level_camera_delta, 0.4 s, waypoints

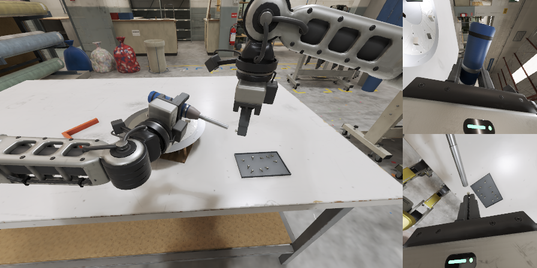R 95 218 296, 0 100 0, 31 0 95, 2. L -48 190 363, 31 1 95, 23 -97 -7, 34. Base. Head -4 38. Camera 386, 0 62 79, 100 0 0

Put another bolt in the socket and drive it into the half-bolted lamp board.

R501501499500500500499 L507501498500500500466
